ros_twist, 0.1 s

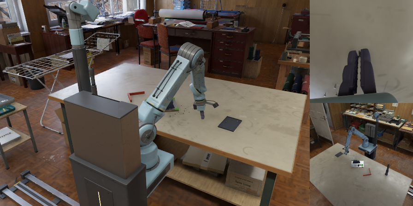R 551 -102 802, 8 -17 -98, -97 -26 -3, 6. Base. Camera -696 -570 1543, 75 49 -44, 54 -84 -2

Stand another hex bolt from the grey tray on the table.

twist: {linear: {x: -0.007, y: 0.146, z: -0.007}, angular: {x: 0.60, y: 0.18, z: 0.32}}
gripper: {position: 0.000}
cmd_vel: {linear: {x: 0.000, y: 0.000}, angular: {z: 0.00}}
